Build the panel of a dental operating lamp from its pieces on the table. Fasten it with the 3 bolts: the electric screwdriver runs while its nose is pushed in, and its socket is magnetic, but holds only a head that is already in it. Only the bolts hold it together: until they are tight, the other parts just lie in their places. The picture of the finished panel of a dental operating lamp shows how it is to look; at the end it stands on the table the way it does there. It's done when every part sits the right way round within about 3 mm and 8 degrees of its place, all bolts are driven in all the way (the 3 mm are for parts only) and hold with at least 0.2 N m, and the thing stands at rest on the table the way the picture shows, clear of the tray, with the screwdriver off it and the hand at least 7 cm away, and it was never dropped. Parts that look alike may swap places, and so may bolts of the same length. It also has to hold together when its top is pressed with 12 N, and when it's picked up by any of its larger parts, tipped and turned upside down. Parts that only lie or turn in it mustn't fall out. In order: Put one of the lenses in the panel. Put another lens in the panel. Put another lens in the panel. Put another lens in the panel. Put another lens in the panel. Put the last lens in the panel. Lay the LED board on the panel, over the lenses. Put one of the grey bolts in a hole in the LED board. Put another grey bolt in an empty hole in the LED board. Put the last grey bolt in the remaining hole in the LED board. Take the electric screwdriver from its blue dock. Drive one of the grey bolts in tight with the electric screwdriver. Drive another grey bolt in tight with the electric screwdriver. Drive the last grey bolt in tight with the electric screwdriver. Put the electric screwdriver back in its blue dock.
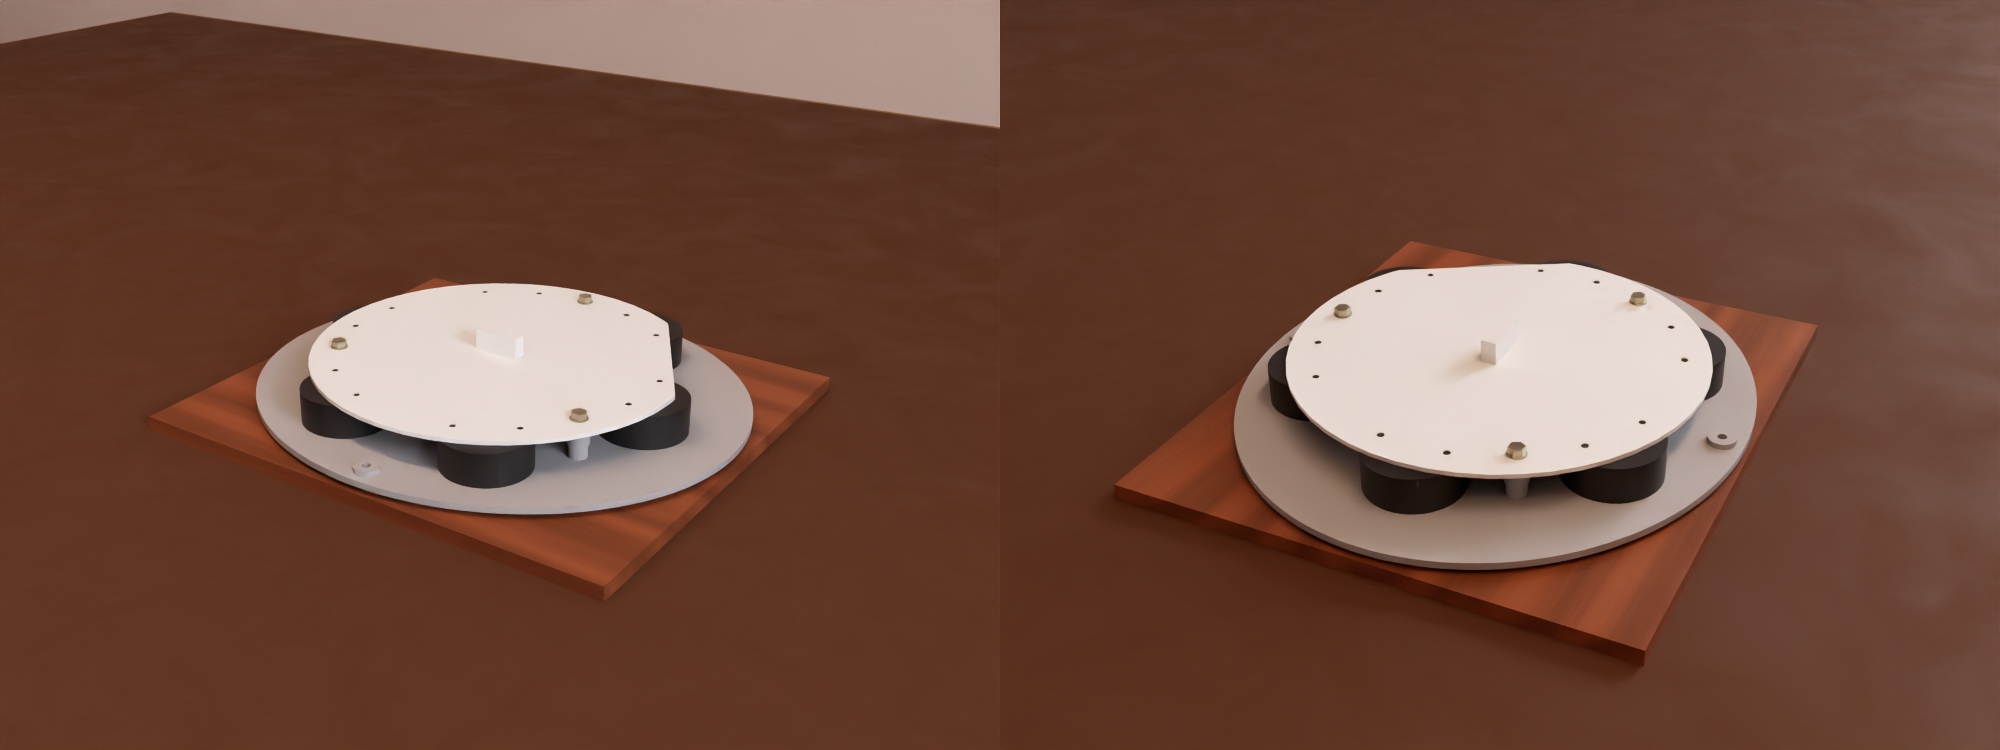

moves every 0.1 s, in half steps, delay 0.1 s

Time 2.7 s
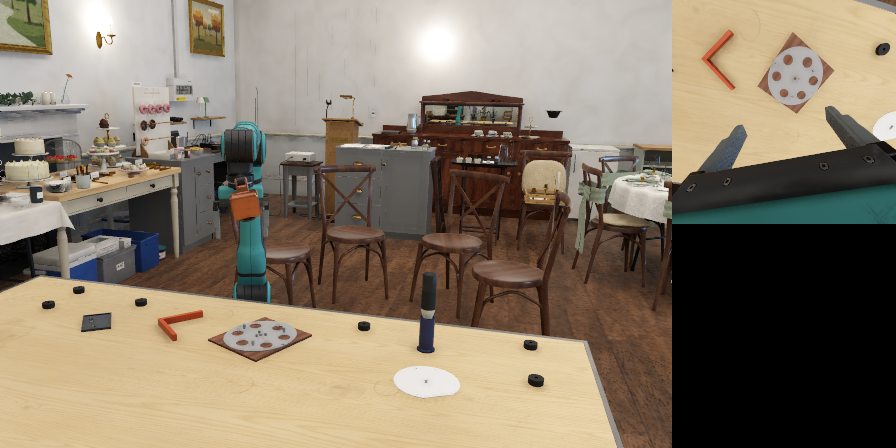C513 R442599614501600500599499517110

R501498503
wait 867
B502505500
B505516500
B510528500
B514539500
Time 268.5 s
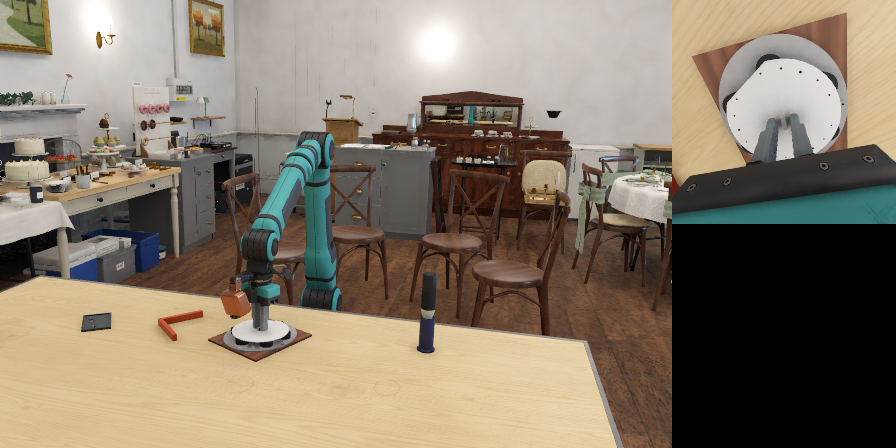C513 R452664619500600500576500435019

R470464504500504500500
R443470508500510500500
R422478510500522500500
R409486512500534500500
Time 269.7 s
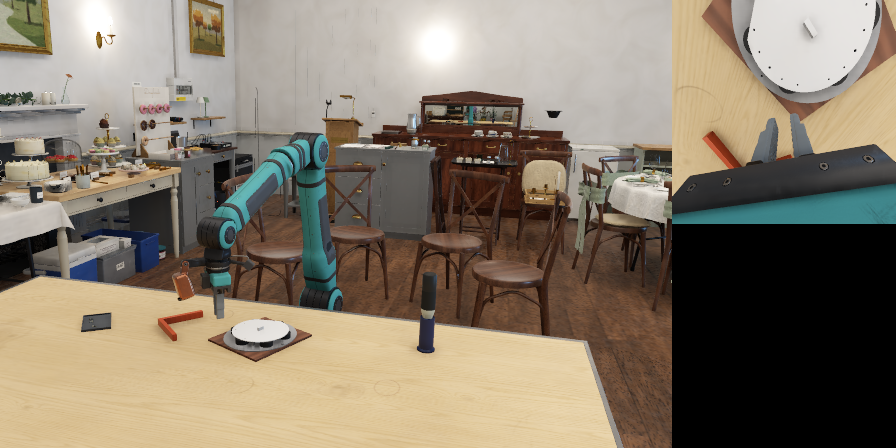C513 R421657623501600500532500405019

R436498509499548502496
R436496509499548502500
R436496509501548503500
R436498509502550501500
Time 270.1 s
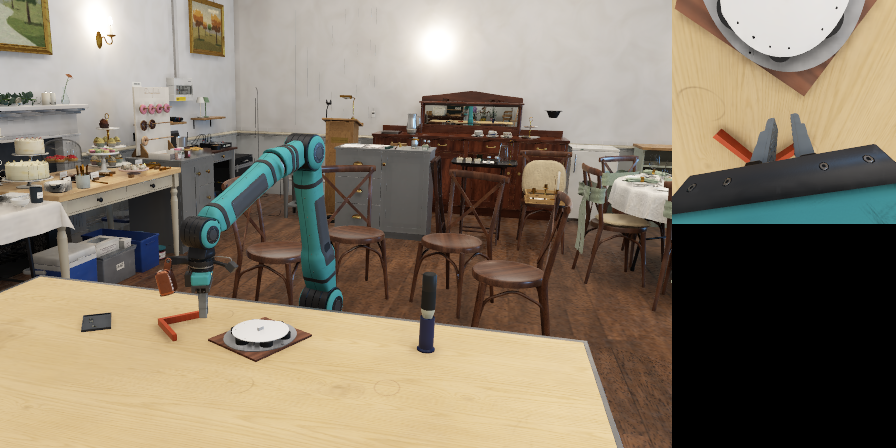C513 R410657624500600500505500400020

R436498509500550500500
R435498510500550500500
R435496510500548500505
R435496510500548500500
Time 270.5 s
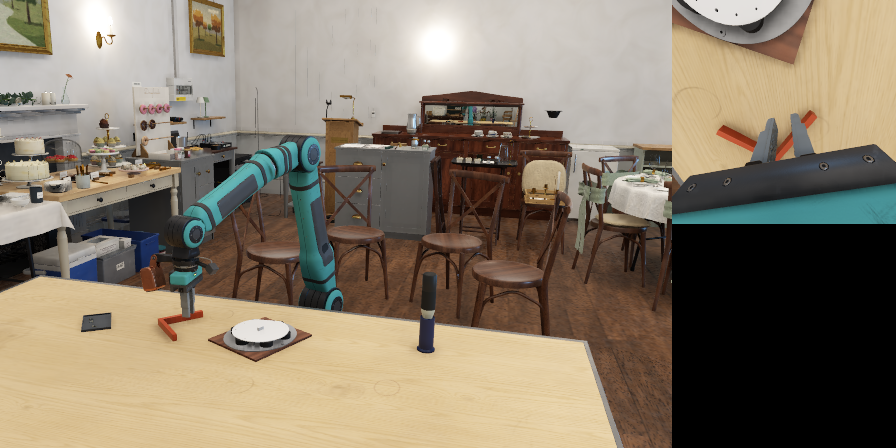C513 R400658625501600500477500403020

R435496510500548500497
R435498510499550502500
R436496509499550502500
R436496509499550502500
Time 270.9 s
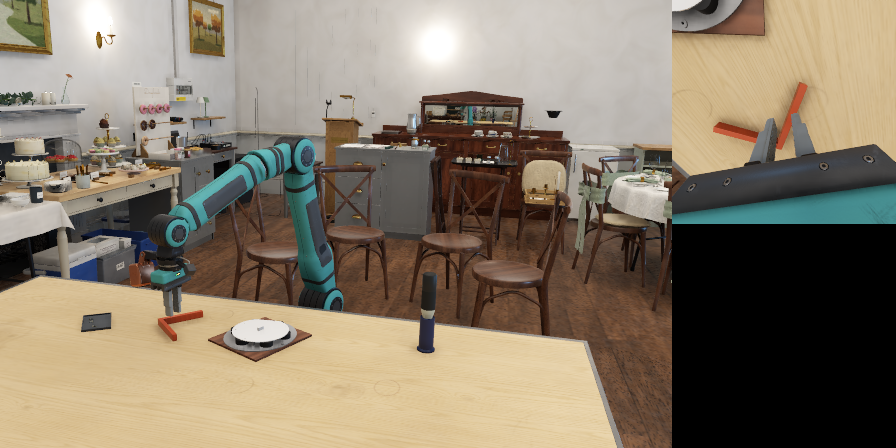C513 R390658626501600500454501411022

R436496509500548500500
R435498510500548500500
R435496510500548500505
R435498510502550501500
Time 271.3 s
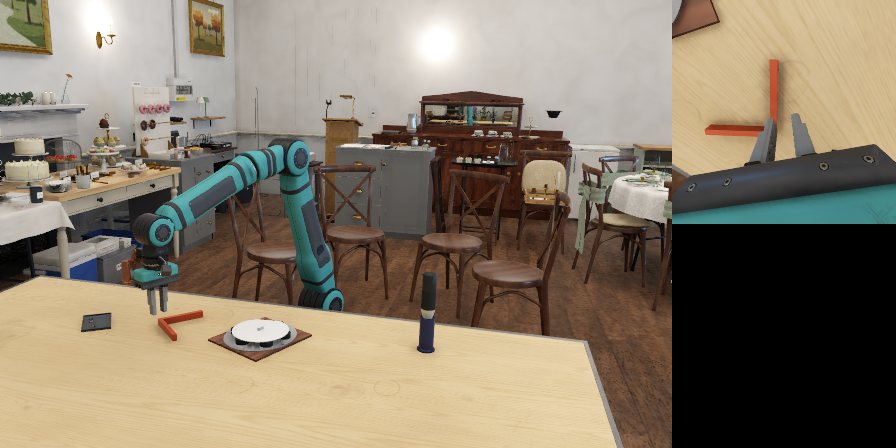C513 R378657627501600500429500430022

R435498510502550501500
R435498510500550500500
R436498509499548502500
R433498509499548502500
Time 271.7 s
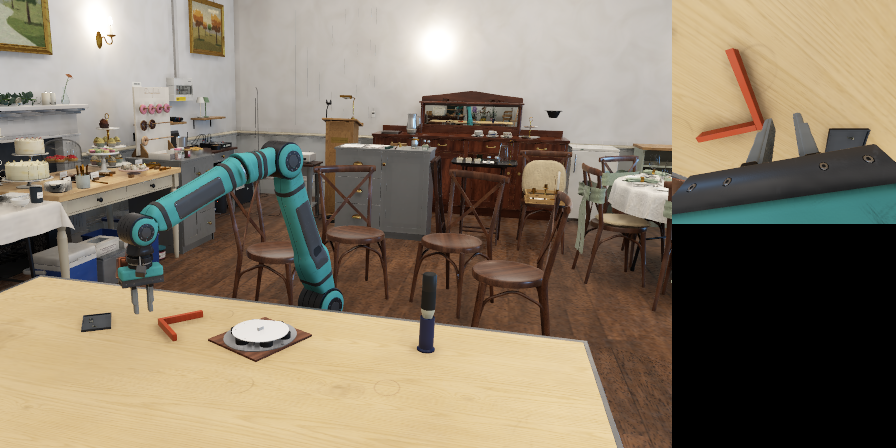C513 R367658629501600500412501452027

R436498509500548500500
R436496509500548500503
R433498509500550500500
R432500509499550502500
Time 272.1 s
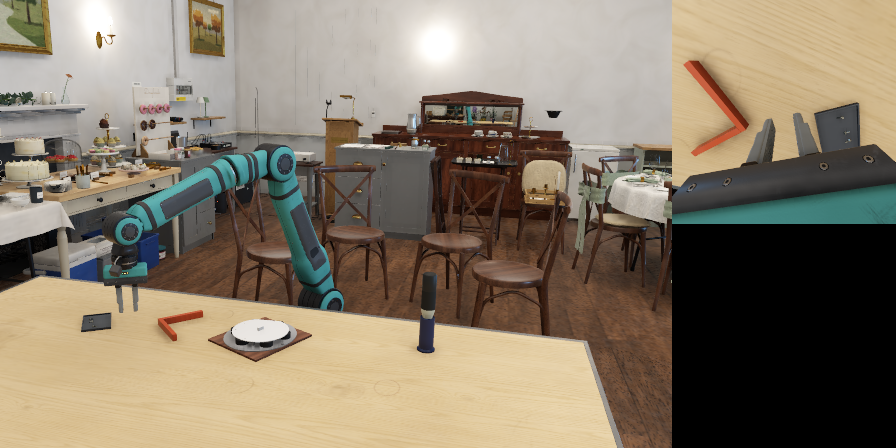C513 R357658630501600500402501478030

R425504512499550502496
R414508512500548500500
R411516513500542500500
R412526511500532500500
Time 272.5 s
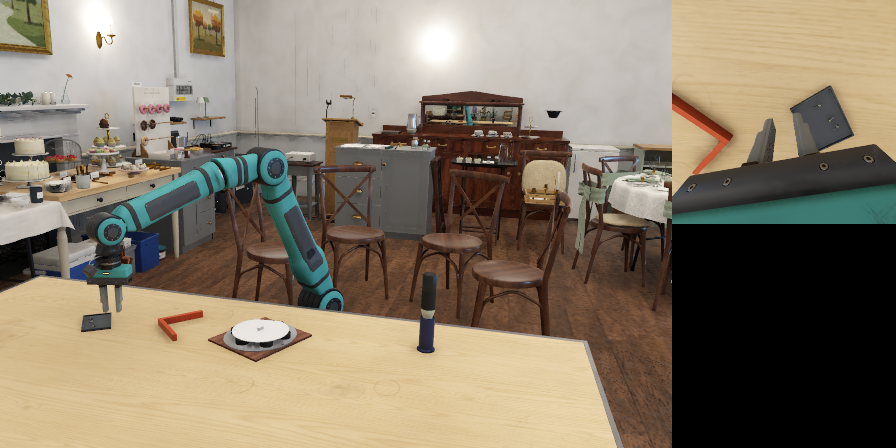C513 R344659631501600500400501506026

R432530509499520502500
R458532507
R479522505
R494512503500502500500
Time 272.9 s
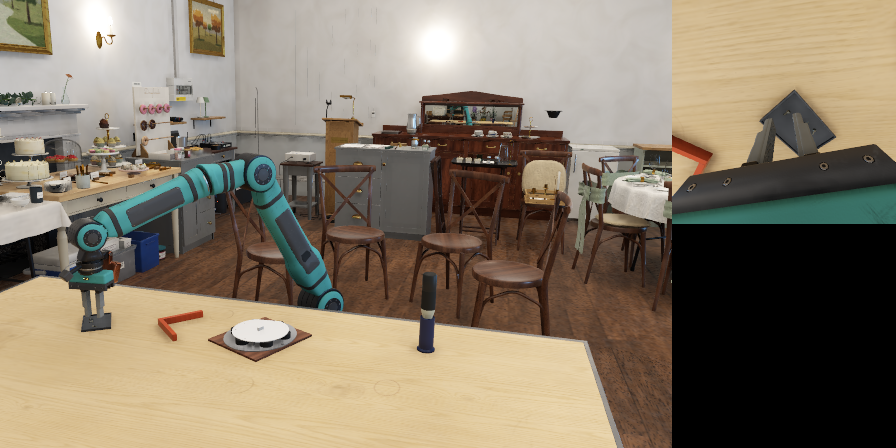C513 R334663632501600499401501517026

hold
hold
hold
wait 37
R501498503500496500497
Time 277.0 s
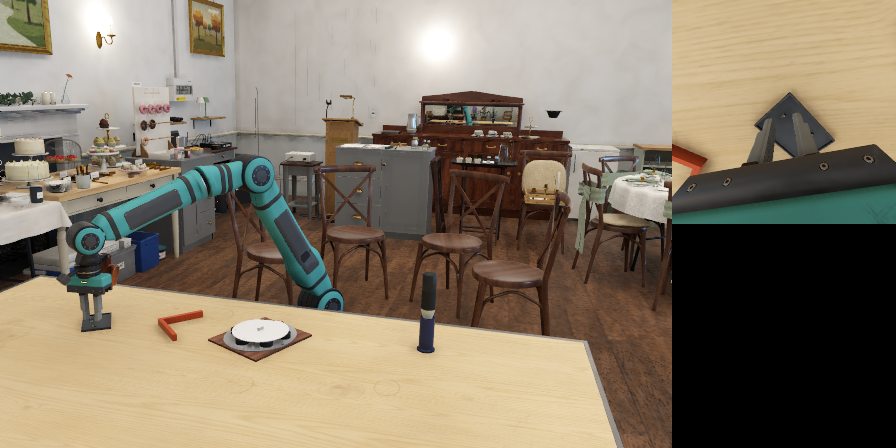C513 R333665632501600500402501518026

R503500504500484500508
R504504505500470500497
R507504504500458500500
R507506504499458502497
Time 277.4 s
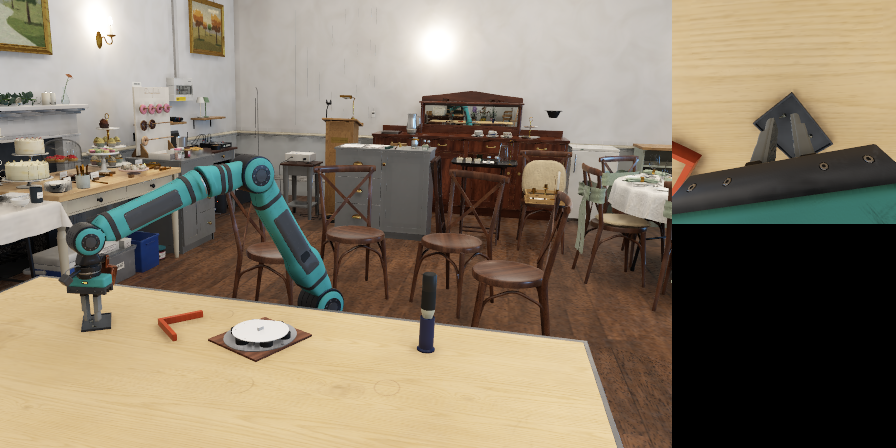C513 R333666633501600500400501505020

R505508503499470502500
R503512504
R503514504500494500500
R501514503
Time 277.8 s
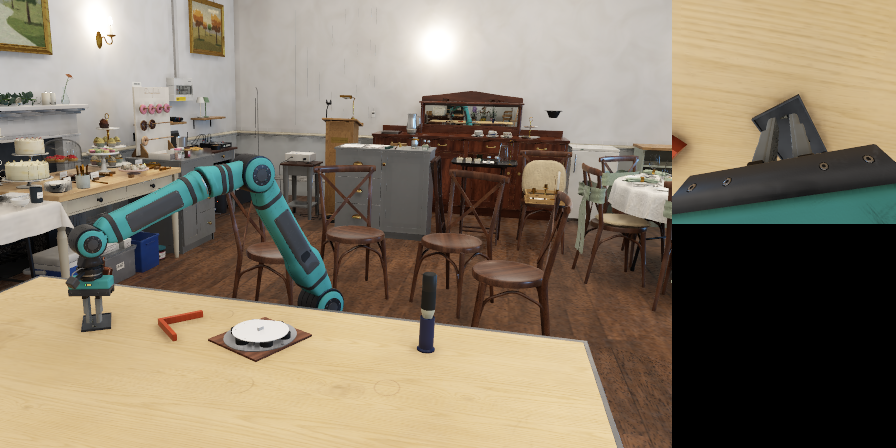C513 R333668633500600499400500492017

R502512501
R500508500
R502506501
hold
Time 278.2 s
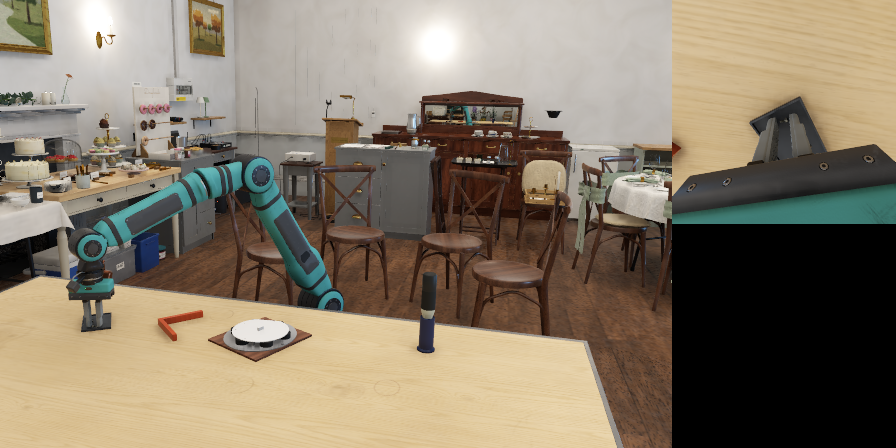C513 R333671633501600500400501491017

R501502503
R501500503500500500497
R501500503500500500508
R501498503500500500497
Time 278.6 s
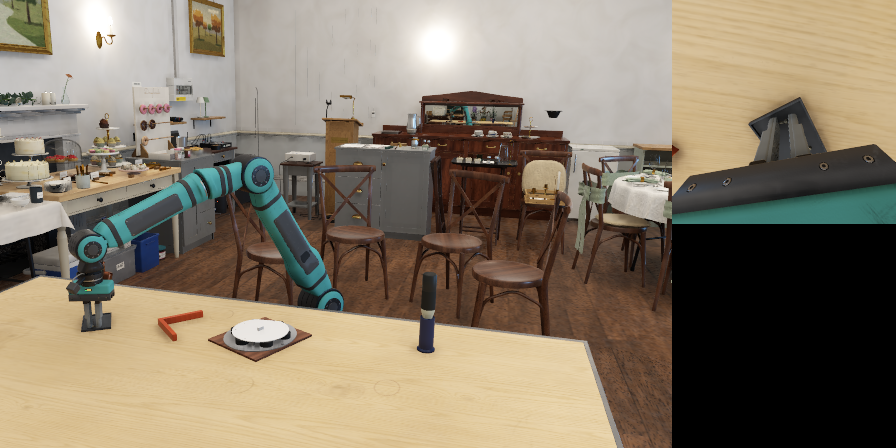C513 R333671633501600500400501491015

hold
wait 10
R502494501
R502488501
R502484501500498500500
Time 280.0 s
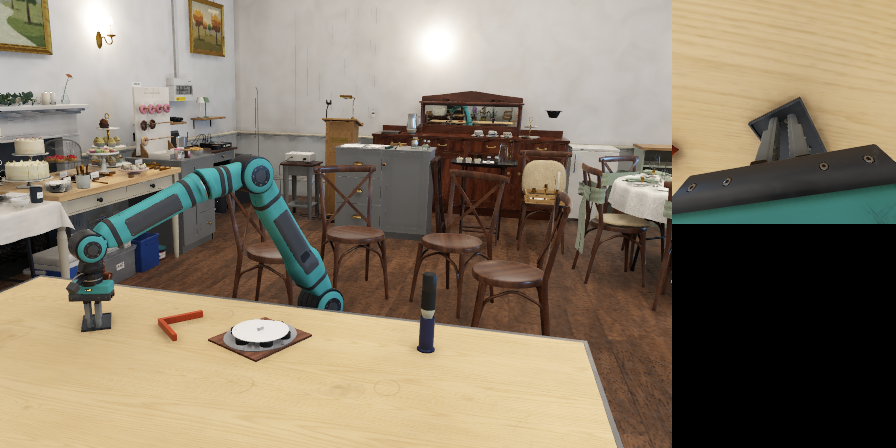C513 R333671633501600500400501491012

R502484501500494500500
R502488501500486500500
R501492503500478500500
R501494503500470500500
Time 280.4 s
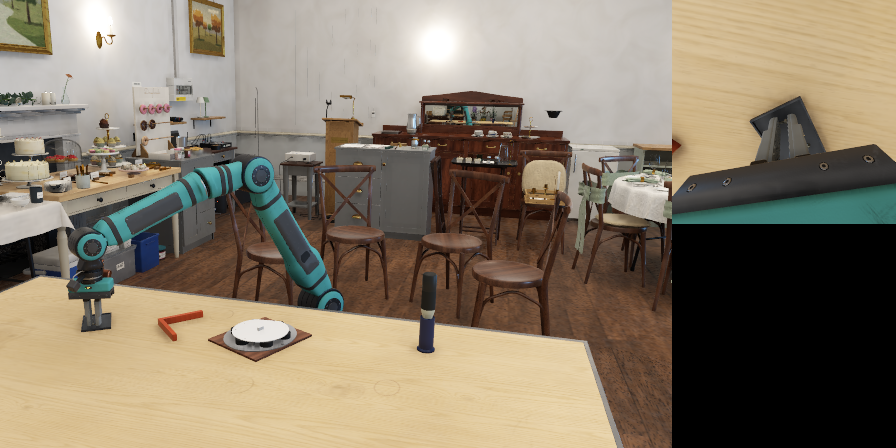C513 R333669633501600500401501487012

R501494503500462500500
R501494503500456500500
R501494503500452500500
R501494503499450502500
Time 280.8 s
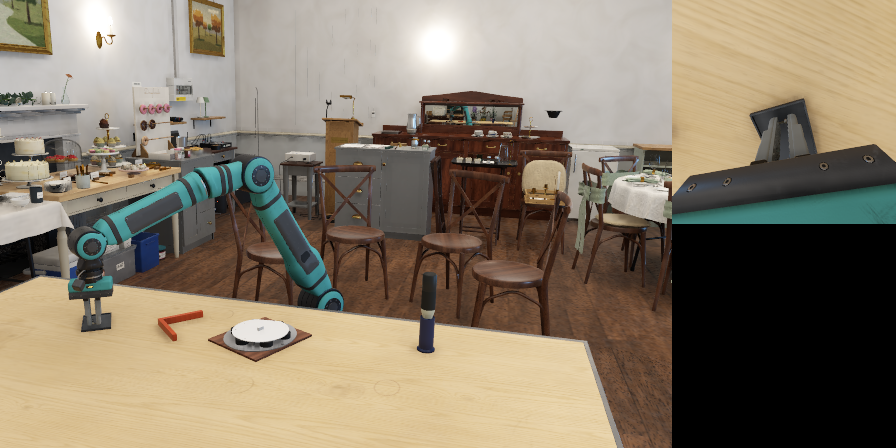C513 R333669633501600500406501466012

R501494503499450502500
R502494505500450500500
R502494505500450500500
R500496504500452500500
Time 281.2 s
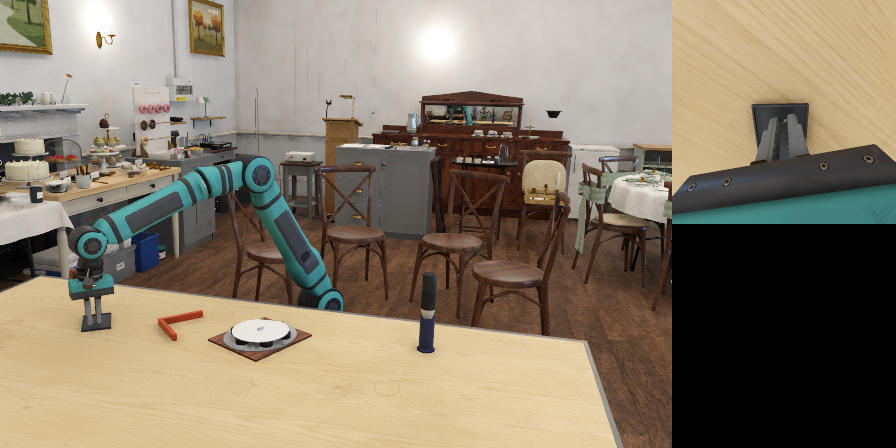C513 R333668633500600500419500441012

R500496504500452500500
R500496504500452500500
R502496505500450500500
R502496505500450500500
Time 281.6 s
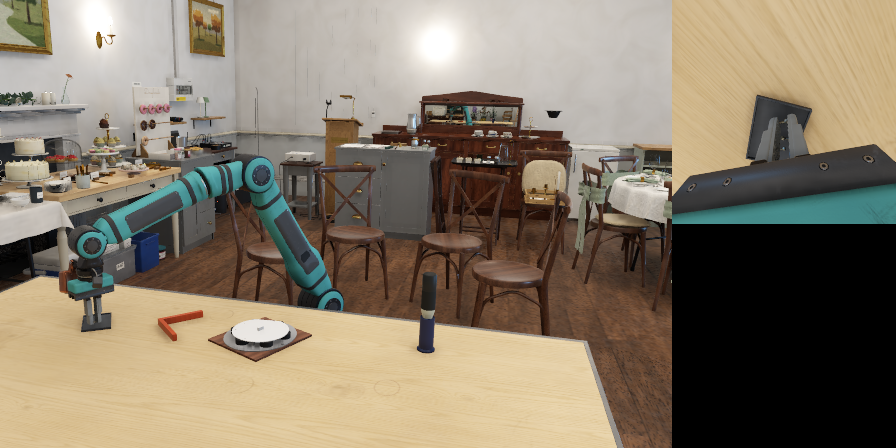C513 R333668634501600500438500421012

R502496505499450502500
R500498504499450502500
R500498504500452500500
R500498504500452500500
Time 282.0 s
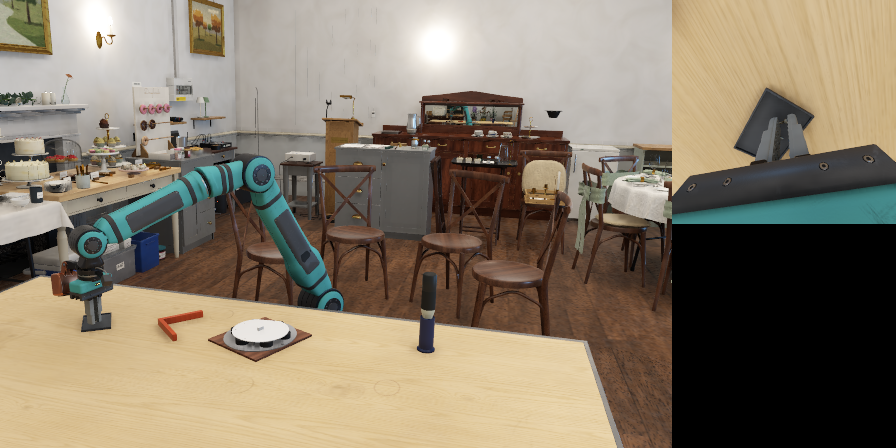C513 R333668634500600500463500407012

R500498504500452500500
R500498504500450500500
R501498503500450500500
R501500503498450499500
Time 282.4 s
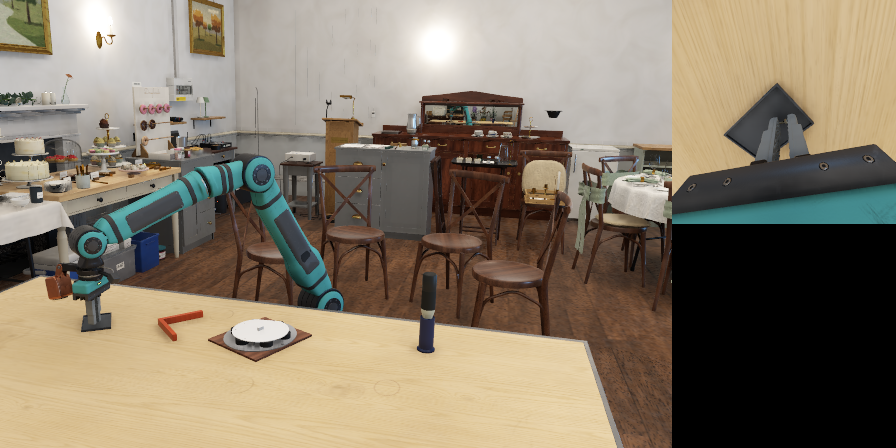C513 R333669635500600500490500400012

R501500503498454499500
R501500503500458500500
R501498503500466500500
R502500501500474500500
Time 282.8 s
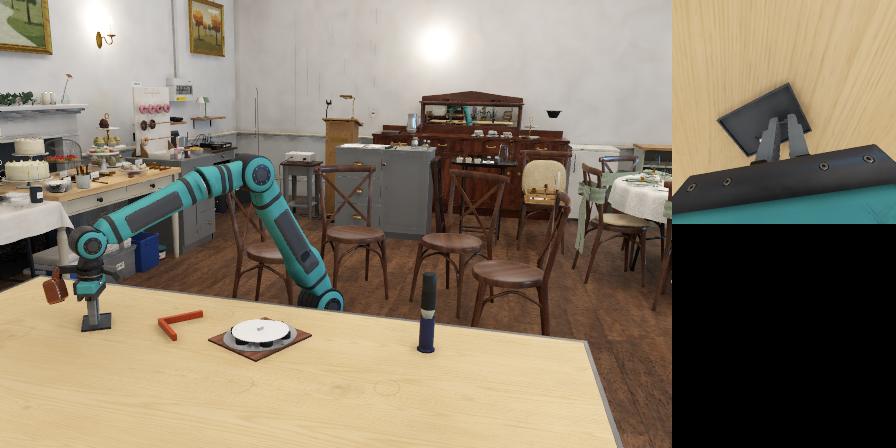C513 R333669635500600500516500401012

R502504501500484500500
R502506501
R501508503499496502500
R501506503499498502506
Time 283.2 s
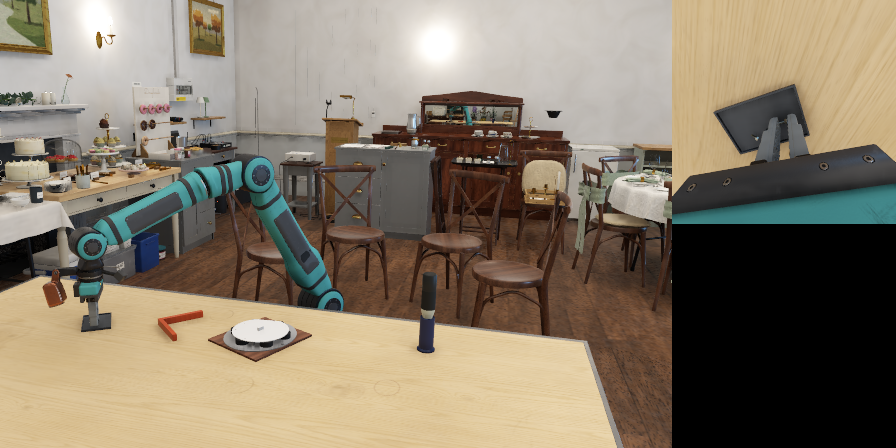C513 R333670635501600500525500403012

hold
hold
hold
hold
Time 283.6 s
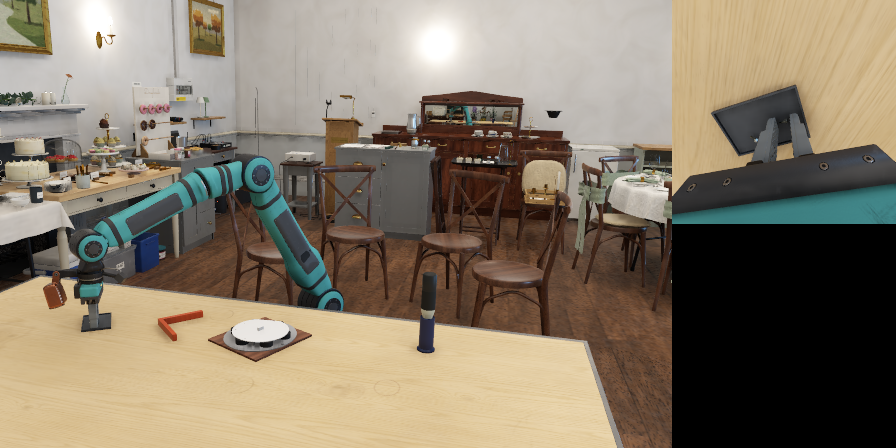C513 R333671635500600500526500403018

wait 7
R502492501
R502486501
R502478501500502500500
R501476503498506504500
R501478503498514508500
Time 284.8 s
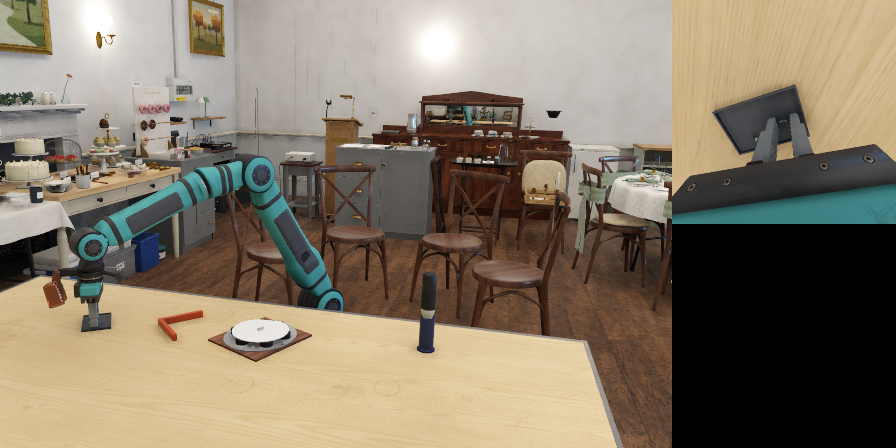C513 R333669635500600500525500403018

R500480504497520514500
R502482505497528519500
R502482505497534523500
R503482504497538526503
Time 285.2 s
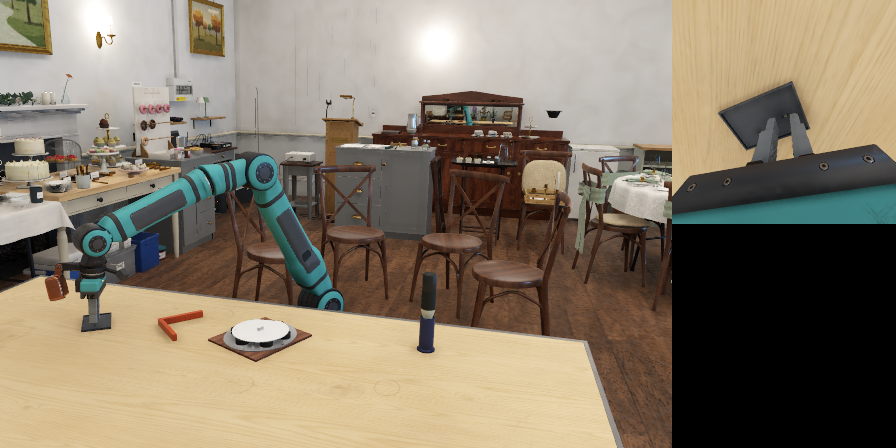C513 R333667635492600499514500401018

R503482504498538529500
R501482503501540528495
R500480504501540528500
R502482505504540527495
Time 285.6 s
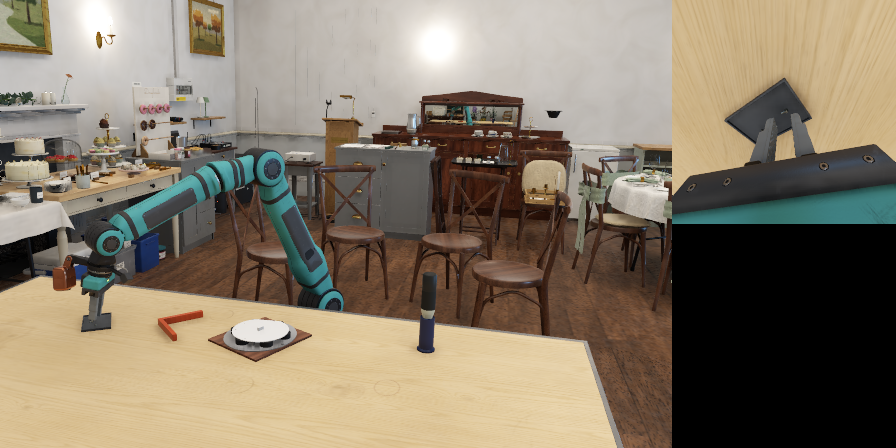C513 R333664636477597502491500400016

R502482505505540528500
R502482505507540529500
R503482504508540527500
R503482504511540526500
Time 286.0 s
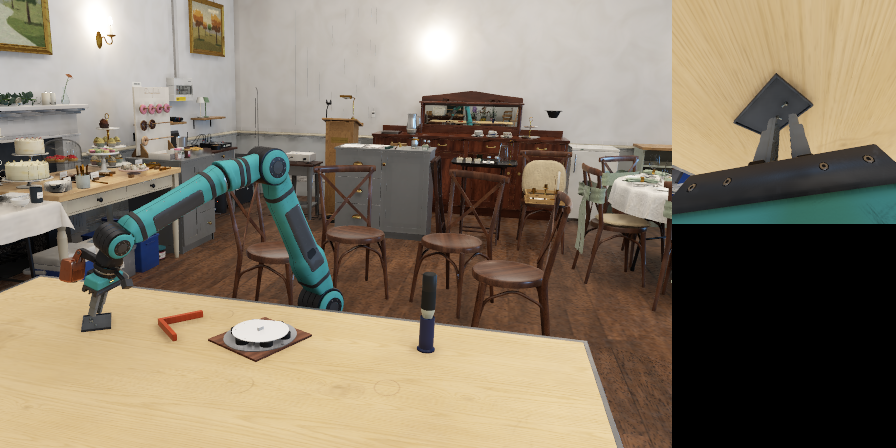C513 R333662636464593511469500405015

R503482504512540525500
R504482502513538525503
R504482502514538524500
R502484501514540524496
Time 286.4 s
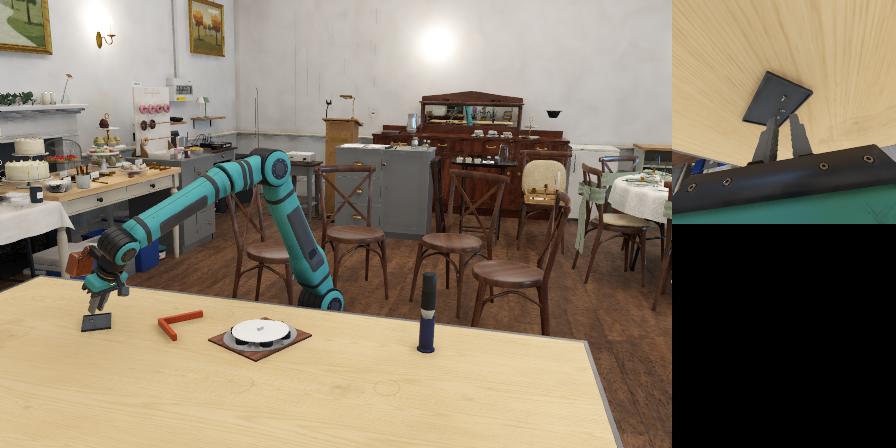C513 R333660637456586526449500414018

R502484501517540523500
R503484504518540521500
R504482502521540520500
R504482502522540519500
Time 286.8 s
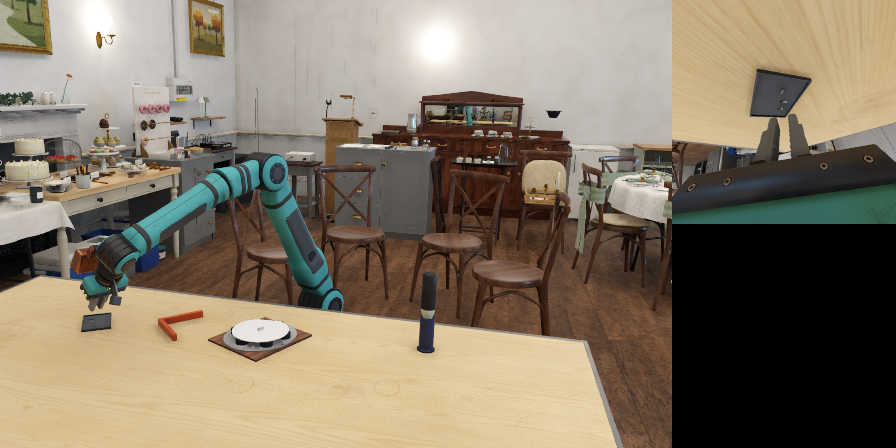C513 R333658636454577544431500428014

R502482501523540517500
R500484500521538516503
R500484500518534512500
R498484499515526510496
